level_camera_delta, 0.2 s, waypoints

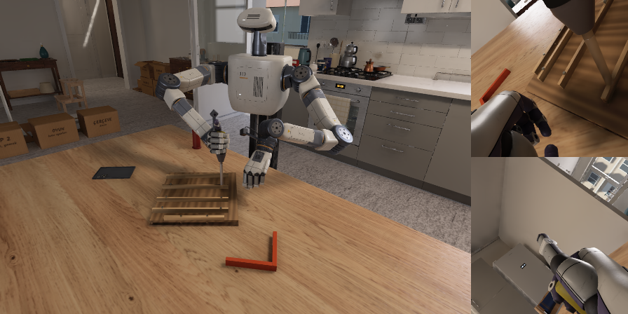R 0 332 844, 79 -19 -59, -62 -26 -74, 0, tips 67 94 80, 21 42 83, 5 40 80, -11 39 78, -29 45 76. L 66 520 841, 0 100 0, 51 0 86, 3, tips 18 -34 106, 18 -60 108, 7 -44 74, -10 -40 66, -21 -39 59. Base. Camera 564, 1 43 90, 100 -1 0

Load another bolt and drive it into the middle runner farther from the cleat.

R498501500501500497500t498501501i500499496m500500494r500501495l500500498 L500500500500500500501t500501500i500499500m500500500r500499500l500500499 B500500500
